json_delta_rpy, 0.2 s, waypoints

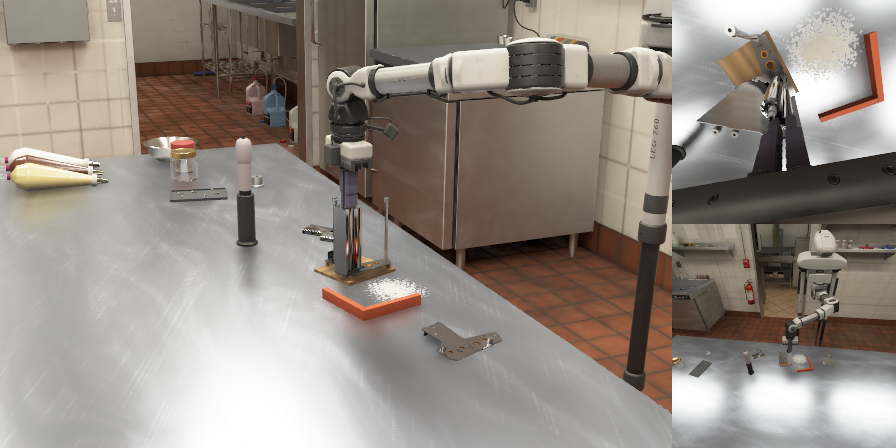R 799 -217 163, 0 0 -100, -8 100 0, 6. Base. Camera 1420 1350 648, -34 -89 -30, -93 36 -1

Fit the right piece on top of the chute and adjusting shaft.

{"arm": {"position": {"x": 0.3, "y": 0.1, "z": -0.9}, "rotation": {"roll": 0.0, "pitch": 0.1, "yaw": 0.0}, "grip": 0.19}, "base": {"forward": 0.1, "left": -0.1, "turn_left": 0.0}}
